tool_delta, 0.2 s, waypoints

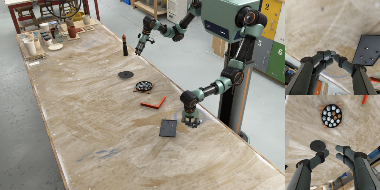R -75 853 1771, -37 93 -8, -36 -22 -91, 16, tips 0 -17 146, 12 16 147, -12 16 147. L 218 1031 1174, 13 96 26, -97 7 23, 4, tips 0 13 146, 12 -11 147, -12 -5 146. Base. Camera 1108, -3 57 82, 100 6 0

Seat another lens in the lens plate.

R501501500500500500501t500500500i500500500m500500500 L501500500500500500496t500498499i500504499m500499500 B500486500
